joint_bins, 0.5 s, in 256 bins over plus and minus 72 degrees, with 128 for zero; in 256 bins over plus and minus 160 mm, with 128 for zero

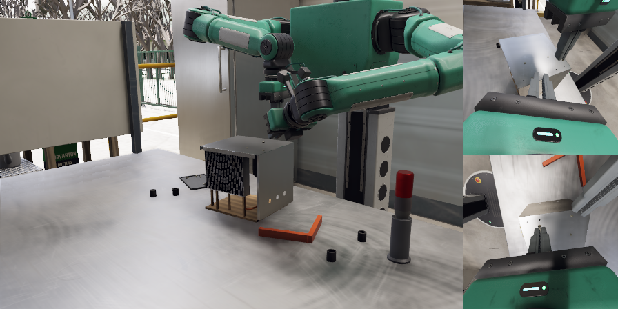R joints 97 5 -103 96 -85 77 -14, 500 97 241, 0 0 -100, 97 23 0, 2. L joints 72 49 -86 87 -40 70 90, 570 154 235, -32 -81 -49, -93 37 0, 7. Torso joints 689. Camera 1343 864 438, -64 -73 -24, -75 67 -3

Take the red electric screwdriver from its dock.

127 133 129 133 127 124 128 0 131 131 127 131 125 128 133 20 128
